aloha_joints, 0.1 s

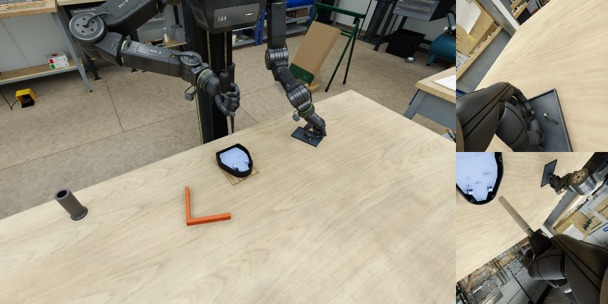R joints 27 73 -61 132 -20 -37 -14, 489 -233 260, 95 -27 -14, 21 92 -33, 0, tips 30 55 86, 16 29 62, 5 30 63, -7 26 60, -19 27 58. L joints 8 1 -22 83 -31 -76 71, 491 158 0, 0 0 -100, -70 -71 0, 7, tips 14 -25 90, 15 -53 91, 5 -37 62, -8 -33 55, -18 -33 50. Torso joints 804. Base. Camera 947 -495 617, -63 34 -70, 49 87 -1
[0.141, 0.018, -0.380, 1.454, -0.539, -1.331, 1.239, 0.09, 0.014, -0.025, 0.090, 0.015, -0.053, 0.091, 0.005, -0.037, 0.062, -0.008, -0.033, 0.055, -0.018, -0.033, 0.050, 0.476, 1.276, -1.071, 2.308, -0.353, -0.640, -0.250, 0.00, 0.030, 0.055, 0.086, 0.016, 0.029, 0.062, 0.005, 0.030, 0.063, -0.007, 0.026, 0.060, -0.019, 0.027, 0.058, 0.804, 0.000, 0.000, 0.000]

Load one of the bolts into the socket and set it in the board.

[0.141, 0.017, -0.381, 1.449, -0.539, -1.329, 1.240, 0.03, 0.014, -0.029, 0.090, 0.015, -0.049, 0.092, 0.005, -0.037, 0.062, -0.008, -0.033, 0.055, -0.018, -0.033, 0.049, 0.480, 1.278, -1.072, 2.309, -0.342, -0.640, -0.255, 0.00, 0.029, 0.063, 0.081, 0.016, 0.036, 0.042, 0.004, 0.037, 0.042, -0.008, 0.036, 0.038, -0.020, 0.034, 0.038, 0.804, 0.000, 0.000, 0.000]
